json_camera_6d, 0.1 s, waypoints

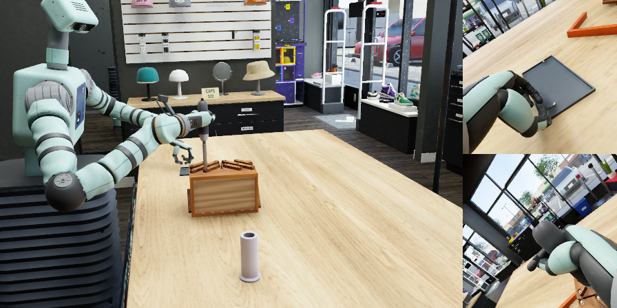R -78 -126 1344, 10 -31 95, 100 3 -9, 0, tips 11 48 97, 18 24 96, 5 36 64. L -192 45 1813, 4 100 -7, -100 4 -3, 0, tips 14 -30 91, 15 -49 92, 6 -37 63. Base. Camera 543, -3 -96 -27
{"right": {"position": [-0.078, -0.126, 1.344], "rotation": [-0.003, -0.951, -0.309, 0.995, 0.027, -0.093], "gripper": 0.000, "thumb": [0.011, 0.048, 0.097], "index": [0.018, 0.024, 0.096], "middle": [0.005, 0.036, 0.064]}, "left": {"position": [-0.192, 0.045, 1.813], "rotation": [0.026, -0.075, -0.997, -0.999, 0.039, -0.029], "gripper": 0.000, "thumb": [0.014, -0.030, 0.091], "index": [0.015, -0.049, 0.092], "middle": [0.006, -0.037, 0.063]}, "base": [0.000, 0.000, 0.000]}

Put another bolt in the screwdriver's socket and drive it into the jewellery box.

{"right": {"position": [-0.078, -0.123, 1.344], "rotation": [-0.009, -0.948, -0.319, 0.995, 0.022, -0.093], "gripper": 0.000, "thumb": [0.018, 0.058, 0.091], "index": [0.019, 0.018, 0.090], "middle": [0.005, 0.035, 0.061]}, "left": {"position": [-0.191, 0.045, 1.813], "rotation": [0.021, -0.081, -0.996, -0.999, 0.046, -0.025], "gripper": 0.000, "thumb": [0.015, -0.030, 0.091], "index": [0.016, -0.049, 0.092], "middle": [0.006, -0.037, 0.063]}, "base": [0.000, 0.001, 0.000]}
